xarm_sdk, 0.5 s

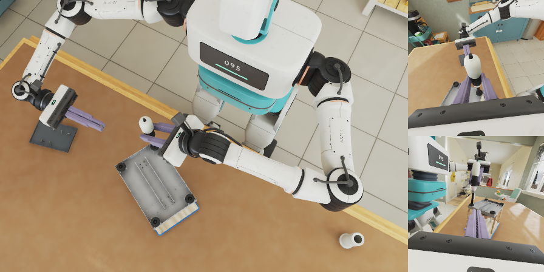R 429 -297 198, -9 99 -9, 100 9 0, 2. L 392 -127 283, 1 -79 -62, -100 0 -1, 29. Base. Camera 624 176 1220, -30 -16 -94, -49 87 0
right.set_servo_cartesian([428.6, -296.6, 198.4, -179.3, -84.7, 94.3])
right.set_gripper_position(11)
left.set_servo_cartesian([392.2, -126.5, 283.3, -179.3, -51.8, -90.5])
left.set_gripper_position(193)
base.move(0.0, 0.0, 0.0)

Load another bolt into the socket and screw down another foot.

right.set_servo_cartesian([428.9, -296.8, 198.9, -179.3, -84.7, 94.2])
right.set_gripper_position(0)
left.set_servo_cartesian([398.1, -152.8, 339.9, -179.6, -51.3, -88.0])
left.set_gripper_position(0)
